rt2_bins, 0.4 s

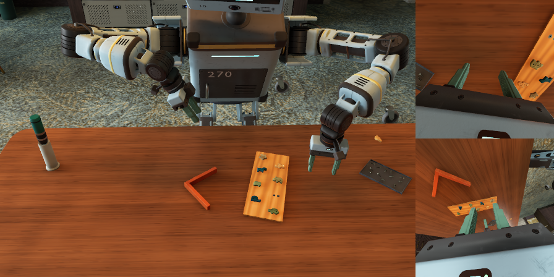R 377 -142 213, 0 50 -87, -99 15 9, 36. L 492 278 63, 0 -1 -100, -22 -98 1, 66. Base. Camera 1353 -120 893, -78 1 -63, 2 100 0

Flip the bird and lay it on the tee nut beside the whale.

0 128 128 128 128 128 128 172 84 183 129 129 128 136 101 128 128 128
